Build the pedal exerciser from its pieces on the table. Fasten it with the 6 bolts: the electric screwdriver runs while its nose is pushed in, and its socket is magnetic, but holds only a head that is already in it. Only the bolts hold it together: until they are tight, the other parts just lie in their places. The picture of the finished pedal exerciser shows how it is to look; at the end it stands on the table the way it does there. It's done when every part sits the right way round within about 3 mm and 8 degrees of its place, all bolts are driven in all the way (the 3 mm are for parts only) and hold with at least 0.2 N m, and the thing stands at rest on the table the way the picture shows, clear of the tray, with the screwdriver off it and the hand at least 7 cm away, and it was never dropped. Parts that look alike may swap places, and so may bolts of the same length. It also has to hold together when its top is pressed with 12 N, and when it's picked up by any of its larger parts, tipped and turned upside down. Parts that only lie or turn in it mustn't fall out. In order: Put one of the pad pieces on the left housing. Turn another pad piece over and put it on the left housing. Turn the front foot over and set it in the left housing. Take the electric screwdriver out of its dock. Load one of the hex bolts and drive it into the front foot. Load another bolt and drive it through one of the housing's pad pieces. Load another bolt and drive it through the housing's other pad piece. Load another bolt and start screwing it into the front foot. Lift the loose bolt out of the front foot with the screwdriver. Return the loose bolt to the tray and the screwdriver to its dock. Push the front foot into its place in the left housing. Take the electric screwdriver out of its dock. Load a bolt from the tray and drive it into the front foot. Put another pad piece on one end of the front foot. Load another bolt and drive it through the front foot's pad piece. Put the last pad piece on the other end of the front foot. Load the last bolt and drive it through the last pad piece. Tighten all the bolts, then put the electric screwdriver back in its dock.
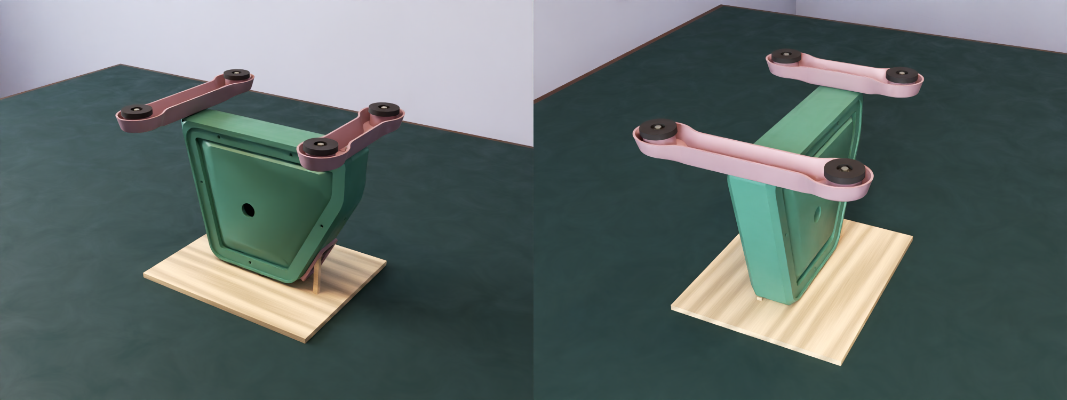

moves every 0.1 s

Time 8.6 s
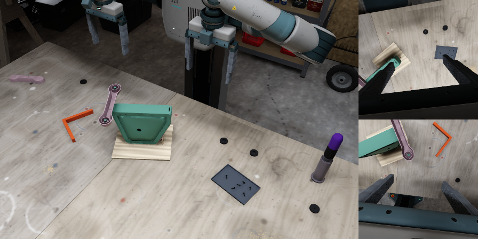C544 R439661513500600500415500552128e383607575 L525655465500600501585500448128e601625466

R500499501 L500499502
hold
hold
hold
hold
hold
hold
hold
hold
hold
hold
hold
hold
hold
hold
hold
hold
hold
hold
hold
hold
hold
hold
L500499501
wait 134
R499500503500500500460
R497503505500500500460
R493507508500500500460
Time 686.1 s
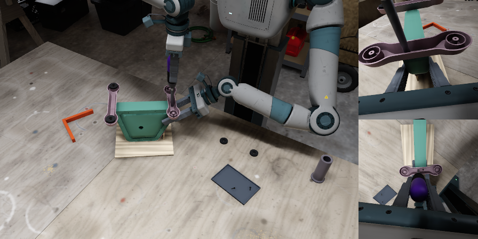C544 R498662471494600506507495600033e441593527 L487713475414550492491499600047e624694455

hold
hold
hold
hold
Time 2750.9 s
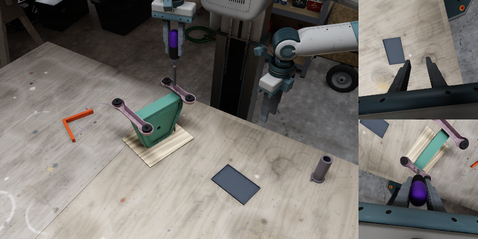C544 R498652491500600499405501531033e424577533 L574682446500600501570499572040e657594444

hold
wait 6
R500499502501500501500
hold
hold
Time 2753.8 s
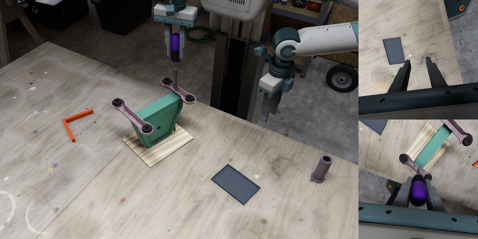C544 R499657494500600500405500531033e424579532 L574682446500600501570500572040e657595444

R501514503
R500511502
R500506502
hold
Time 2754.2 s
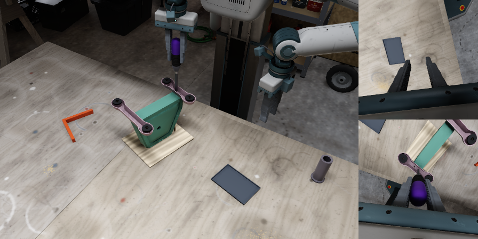C544 R499661494500600500405500531033e424582531 L574683446500600501570499572040e657595444

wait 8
R499498501
hold
hold
R499499501
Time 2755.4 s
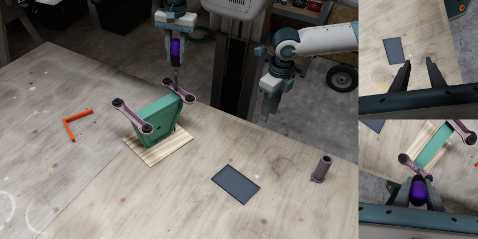C544 R499661494500600500405500531033e424582532 L574683446500600501570499572040e657595444

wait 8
R500499502
R500500502
R500502503
R500503503
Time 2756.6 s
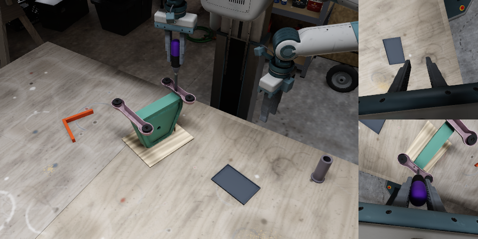C544 R499662494500600500405500531033e424583531 L574683446500600501570499572040e657595444

R500504503
R500506502
R500508502
R501508502
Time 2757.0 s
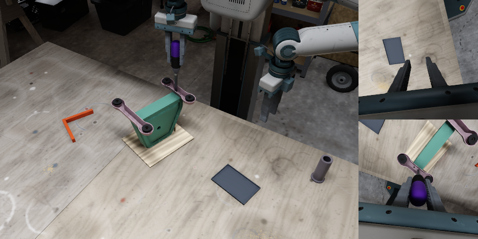C544 R499663494500600500405500531033e424583531 L574682446500600501570500572040e657595444

hold
hold
hold
R500505502
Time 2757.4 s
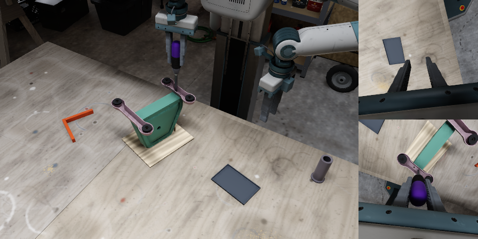C544 R499663494499600500405499531033e424584531 L574683446500600500570500572040e657595444

hold
hold
hold
hold
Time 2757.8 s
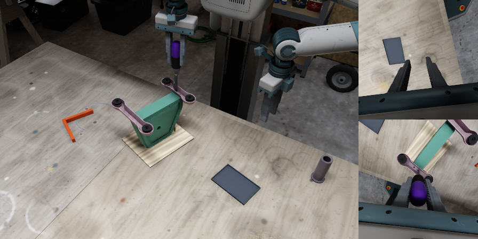C544 R499663494499600500405499531033e424584531 L574682446500600501570500572040e657595444

hold
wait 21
R498504503499500497500
R493502505497500493500
R488500508495500489500
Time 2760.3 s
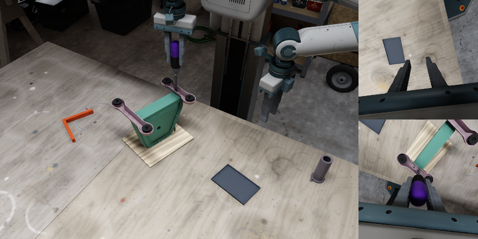C544 R498663494502600499405502531033e423584532 L574683446500600501570500572040e657595444

R482500510493500484500e459521551
R479502511492500481500
R478504512491500480500
R479507512491500480500
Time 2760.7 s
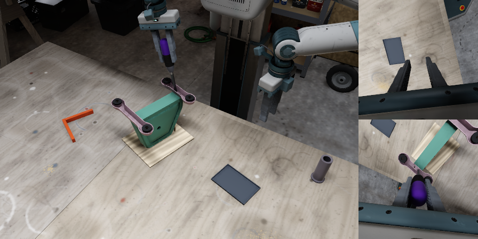C544 R492664497521597490408524530033e410591550 L574682446500600500570500572040e657594444

R482507510493500483500
R486506508495500487500
R492505505497500492500
hold
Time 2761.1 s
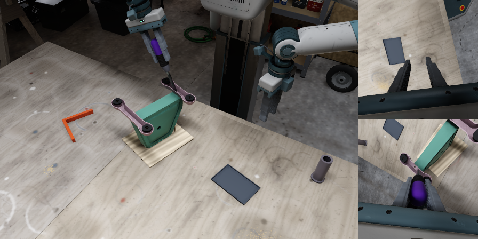C544 R487665499535593484412538528033e402599567 L574682447500600500570500572040e657594444

hold
hold
hold
hold
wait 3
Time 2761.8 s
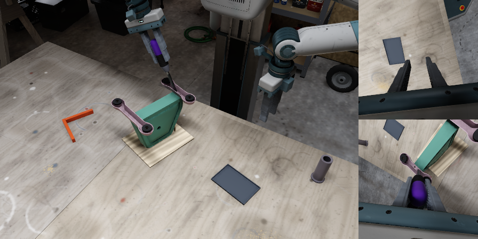C544 R487665499536592484412539528033e401600568 L574682446500600500570499572040e657594444

R501501502
R500499502
R500497502
R499493502
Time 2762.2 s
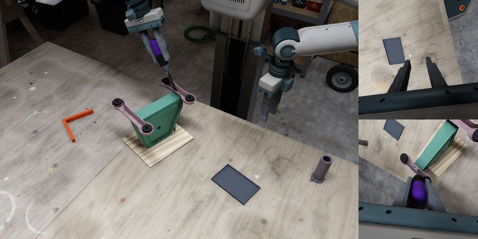C544 R487665499535592484412539528033e401600568 L574682446500600500570499572040e657594444

R498488503
R497481503
R496477503501500502500
R497476504502500505500
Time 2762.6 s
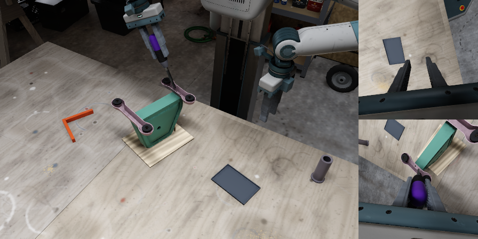C544 R486660500535593485412538528033e401598569 L574682446500600500570499572040e657594444

R498477504504500508500
R501479504505500513500
R504480504507500516500
R507483504508500519500e526461453
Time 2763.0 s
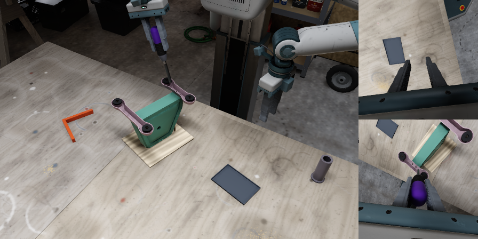C544 R486654500524596489408526530033e404589562 L574682446500600500570499572040e657594444

R508487503509500519500
R508490502508500517500
R506493502506500514500
R504496502504500510500
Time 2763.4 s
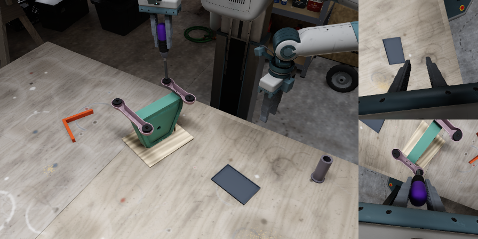C544 R488651501505600498405506531033e413579548 L574683446500600501570499572040e657594444

R502499502
hold
R499500502500500501500
hold
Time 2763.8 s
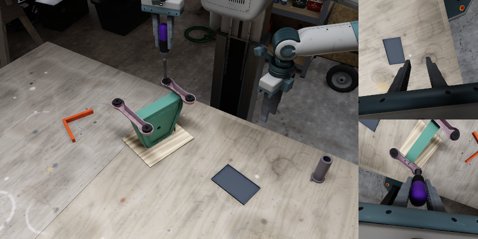C544 R489651501500600500405500531033e416577544 L574682446500600501570499572040e657594444

hold
R500498501
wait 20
R500499502
R501501504
R502503506
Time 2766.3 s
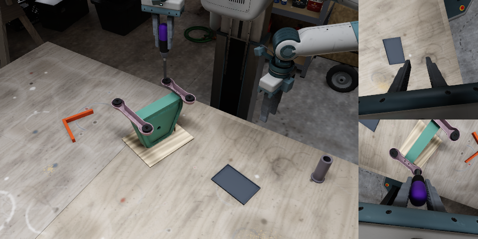C544 R489651501500600500405500531033e416577544 L574683446500600501570499572040e657594444

R503508509
R503511510
R503511510
R502508507
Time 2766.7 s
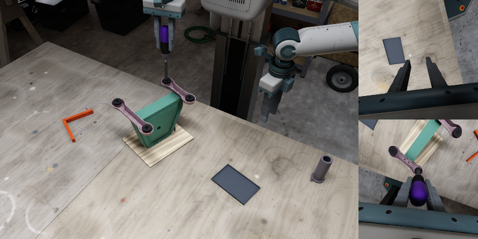C544 R490655503500600500405500531033e416579544 L574682446500600501570499572040e657594444

R502504505
hold
hold
hold
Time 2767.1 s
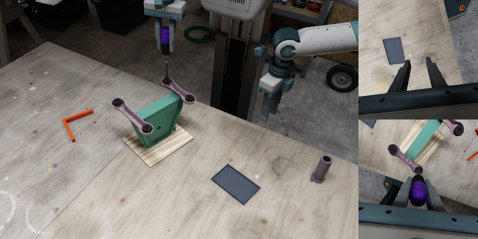C544 R490656504500600500405500531033e415580543 L574683446500600501570499572040e657594444

hold
hold
hold
hold
hold
hold
hold
R499499502
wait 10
R499499502
R499500502
R499502502
R500503502
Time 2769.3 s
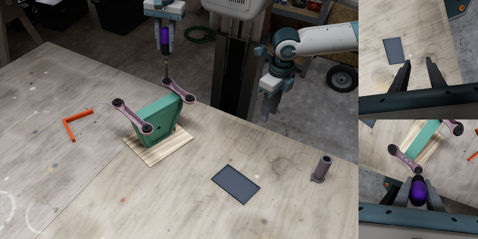C544 R490657504500600500405500531033e415580544 L574682446500600501570500572040e657594444

R500505502e500502498
R500507502
R500508502
R500509502
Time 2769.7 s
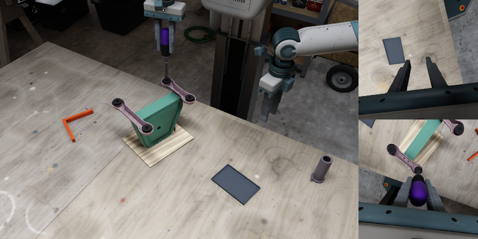C544 R490658504499600500405500531033e415580543 L574682446500600500570500572040e656594444

hold
hold
R499505502
hold
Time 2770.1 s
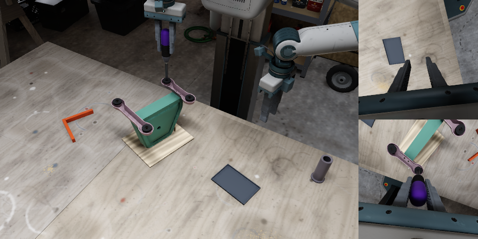C544 R490658504500600500405500531033e415581543 L574683446500600501570500572040e656594444

hold
hold
hold
hold
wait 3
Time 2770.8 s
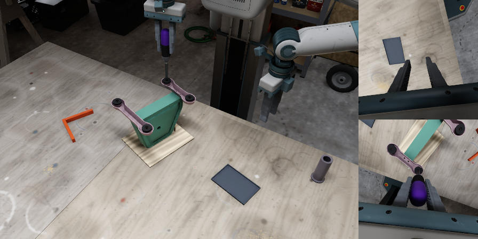C544 R490658504500600500405500531033e415581543 L574683446500600500570500572040e656594444

hold
hold
hold
hold
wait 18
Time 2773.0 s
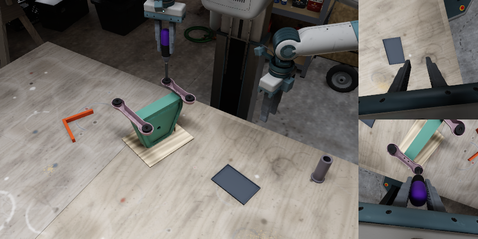C544 R490658504500600500405500531033e415581543 L574682446500600500570500572040e656594444

R501504501501500501500
R504502498503500505500
R509501495506500510500
R515501492508500514500
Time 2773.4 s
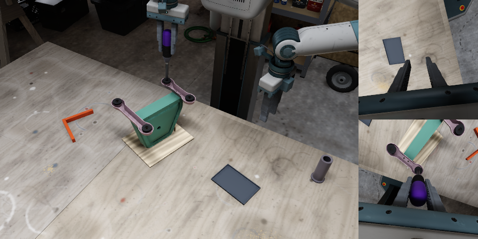C544 R491658503496600502405496531033e418579539 L574682446500600500570499572040e656594444

R519503490510500518500
R521505490511500519500
R520506490510500519500e563491446
R517506492509500516500
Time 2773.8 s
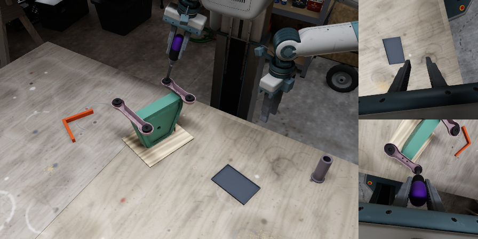C544 R497659500477596514408474530033e436575521 L575683446500600501570499572040e656594444

R513506494507499513500
hold
R503503500
hold
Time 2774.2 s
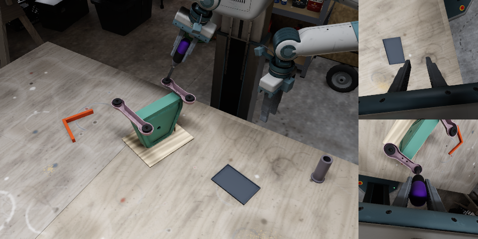C544 R501660498466592520412462527033e447574513 L574682446500600501570500572040e656594444

hold
hold
hold
hold
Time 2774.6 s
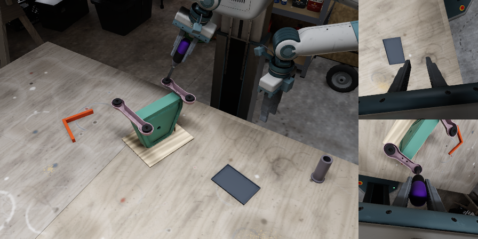C544 R501660498466592520412462527033e447574513 L574682446500600500570500572040e656594444

hold
hold
hold
hold
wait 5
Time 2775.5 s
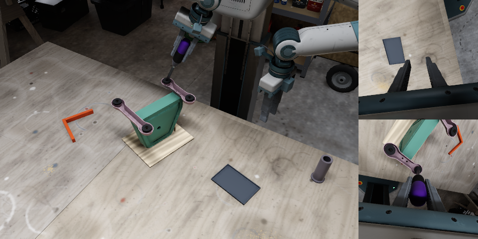C544 R501660498466592520412462527033e447575513 L574682446500600501570500572040e656594444

hold
hold
hold
hold
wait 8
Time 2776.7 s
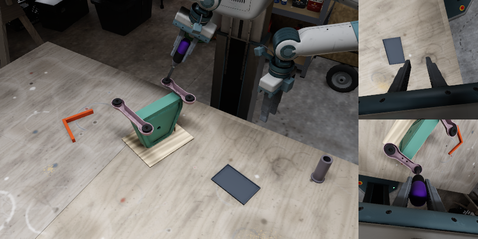C544 R501660498466592520412462527033e447575513 L574682446500600501570500572040e656594444

hold
hold
hold
hold
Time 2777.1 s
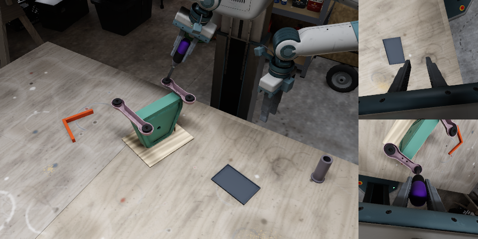C544 R501660498466592520412462527033e447575513 L574682446500600501570500572040e656594444

hold
hold
hold
hold
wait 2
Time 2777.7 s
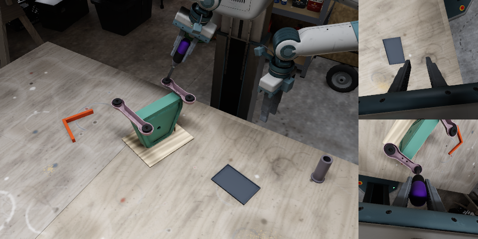C544 R501660498466592520412462527033e447575513 L574682446500600501570500572040e656594444

hold
hold
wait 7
R499500502
R499498502
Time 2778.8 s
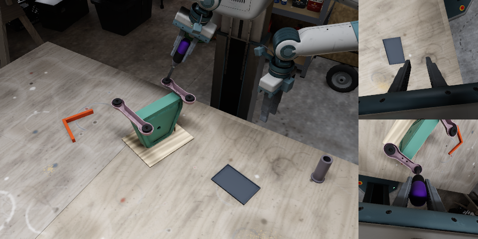C544 R501660498466592520412462527033e447574513 L574682446500600501570500572040e656594444

R500495502
R501491501
R502486501
R503481501
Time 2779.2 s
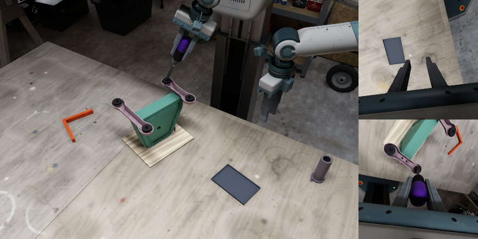C544 R501657497466592520412462527033e447573514 L574682446500600501570499572040e656594444

R504480501
R503482501
R501485500
R500488500
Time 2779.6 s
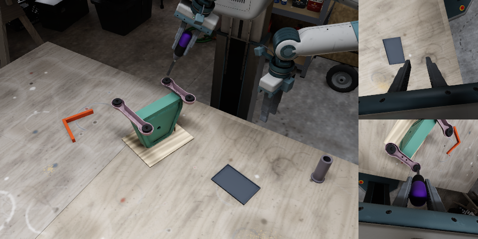C544 R502652497466592520412462527033e448570514 L574682446500600501570500572040e656594444

hold
R500495501
hold
hold
hold
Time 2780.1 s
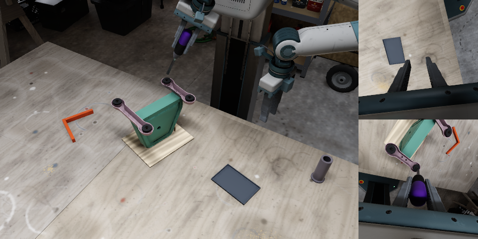C544 R502651497466592520412462527033e448569514 L574682446500600501570499572040e656594444

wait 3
B500505500
B500513500
B500524500
B499533500
